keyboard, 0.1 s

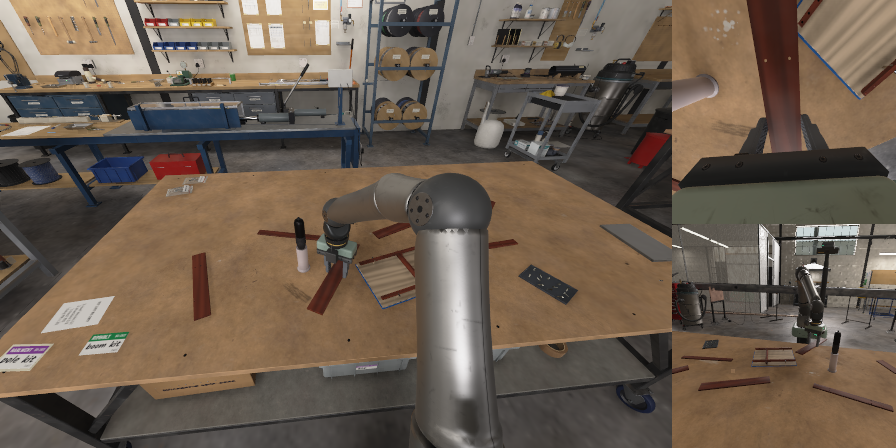R 2 595 554, 0 100 1, 92 0 -40, 47. Base. Camera 1456, 0 60 80, 100 0 0

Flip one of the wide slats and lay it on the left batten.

> d20 w5 q5 x6
